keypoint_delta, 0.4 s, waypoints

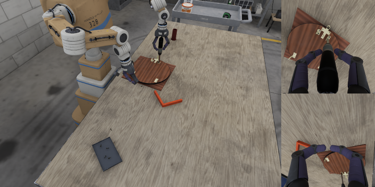R -45 702 779, 18 98 4, -67 9 74, 9, tips 0 -13 130, 0 12 130. L 145 679 1112, 1 100 -3, 99 0 15, 32, tips 0 25 146, 0 -24 146. Base. Camera 824, 1 71 70, 100 -1 0

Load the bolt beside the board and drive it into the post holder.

R500500500503500497497501504t500500500i500501501 L499508500480501497520500503t500491499i500508499
